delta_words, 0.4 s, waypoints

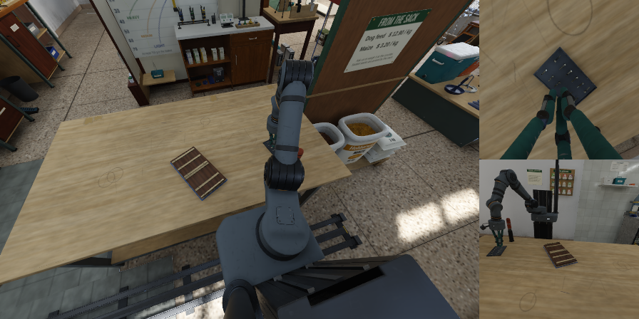R 202 742 619, 7 100 4, 88 -8 47, 12. Base. Camera 800, 0 83 56, 100 0 0

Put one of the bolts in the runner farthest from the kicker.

R right 5 down 40 away 13 ccw 2
